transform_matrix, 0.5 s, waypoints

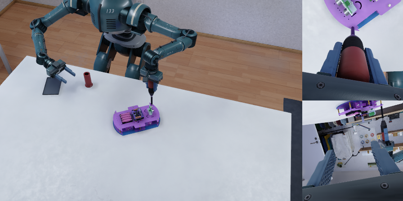R 492 1 138, 9 97 -21, -100 9 0, 60. L 365 465 174, -1 1 -100, -8 -100 -1, 35. Base. Camera 1404 1029 1378, -59 -32 -74, -48 88 0
right matrix: -0.018 -0.996 0.087 0.492 -0.214 0.088 0.973 0.001 -0.977 -0.001 -0.215 0.138; gripper: 0.060
left matrix: 0.997 -0.082 -0.010 0.365 -0.082 -0.997 0.010 0.465 -0.011 -0.009 -1.000 0.174; gripper: 0.035
base: 0.000 0.000 0.000

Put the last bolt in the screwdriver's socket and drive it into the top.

right matrix: -0.017 -0.996 0.087 0.492 -0.214 0.088 0.973 0.001 -0.977 -0.002 -0.215 0.138
left matrix: 0.997 -0.082 -0.014 0.365 -0.082 -0.997 0.007 0.465 -0.014 -0.006 -1.000 0.169; gripper: 0.000
